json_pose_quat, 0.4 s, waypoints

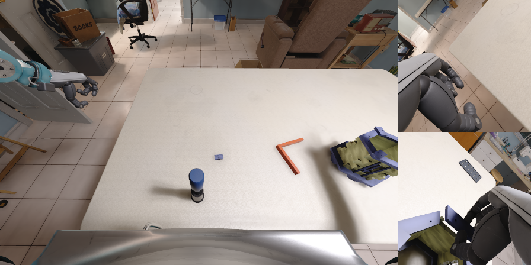R 363 -695 144, 0 0 -100, -12 -99 0, 7, tips 18 32 106, 18 63 107, 6 44 66. L 541 395 191, 0 0 -100, -98 19 0, 19, tips 17 -24 106, 17 -71 108, 6 -44 74. Base. Head 0 55. Camera 168 0 523, 57 0 -82, 0 -100 0
{"right": {"position": [0.363, -0.695, 0.144], "rotation": [0.002, 0.998, -0.059, -0.001], "gripper": 0.007, "thumb": [0.018, 0.032, 0.106], "index": [0.018, 0.063, 0.107], "middle": [0.006, 0.044, 0.066]}, "left": {"position": [0.541, 0.395, 0.191], "rotation": [0.001, -0.638, 0.770, -0.001], "gripper": 0.019, "thumb": [0.017, -0.024, 0.106], "index": [0.017, -0.071, 0.108], "middle": [0.006, -0.044, 0.074]}, "base": [0.000, 0.000, 0.000], "head": [0.002, 0.961]}

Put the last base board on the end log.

{"right": {"position": [0.363, -0.700, 0.130], "rotation": [0.003, 0.997, -0.072, 0.000], "gripper": 0.000, "thumb": [0.018, 0.034, 0.105], "index": [0.018, 0.061, 0.107]}, "left": {"gripper": 0.018, "thumb": [0.017, -0.023, 0.106], "middle": [0.007, -0.044, 0.074]}}
